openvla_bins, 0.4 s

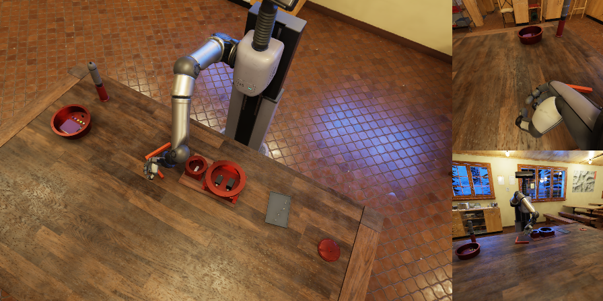R -314 104 1132, -50 84 22, -54 -50 68, 4, tips 15 27 90, 15 52 92, 5 36 62, -8 34 55. Base. Camera 1168, 10 -51 -85

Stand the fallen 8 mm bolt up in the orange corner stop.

159 69 204 221 222 118 12 128 128 128 128 128 128 128 128 128 128 128 128 128 128 128
